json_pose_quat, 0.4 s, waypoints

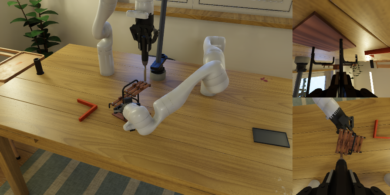R 375 63 373, 0 0 -100, -10 -100 0, 30. L 472 -6 96, -69 -59 -42, 64 -76 0, 6. Camera 1344 449 814, -77 -30 -57, -36 93 -1
{"right": {"position": [0.375, 0.063, 0.373], "rotation": [0.000, 0.999, -0.048, 0.001], "gripper": 0.030}, "left": {"position": [0.472, -0.006, 0.096], "rotation": [0.187, 0.791, 0.287, -0.507], "gripper": 0.006}}

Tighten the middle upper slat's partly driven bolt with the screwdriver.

{"right": {"position": [0.375, 0.063, 0.371], "gripper": 0.020}, "left": {"position": [0.471, -0.005, 0.088], "rotation": [0.186, 0.793, 0.289, -0.502], "gripper": 0.000}}
